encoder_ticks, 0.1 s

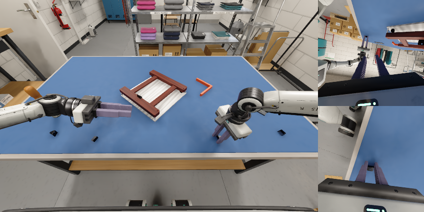R joints 100 58 -124 116 -96 65 -46, 392 -280 19, 0 0 -100, 97 23 0, 25. L joints 74 67 -99 101 -7 48 -89, 432 119 176, 7 -98 -20, 93 13 -34, 34. Torso joints 321. Base. Camera 148 0 527, 66 0 -75, -1 -100 0
3191,2711,638,3362,952,2791,1523,25,2888,2816,923,3201,1963,2599,1040,34,321,0,0,2048

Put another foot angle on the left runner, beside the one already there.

3204,2716,650,3367,970,2806,1551,0,2888,2816,923,3201,1963,2599,1040,34,321,0,0,2048
